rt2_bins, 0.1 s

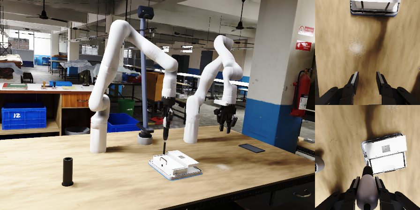R 312 -33 220, -1 1 -100, 98 -18 -1, 34. L 420 289 201, -1 0 -100, -100 -9 1, 40. Camera 1456 -725 551, -86 47 -18, 47 88 8

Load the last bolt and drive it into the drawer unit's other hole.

0 128 128 126 128 128 128 255 128 128 128 128 128 128 135
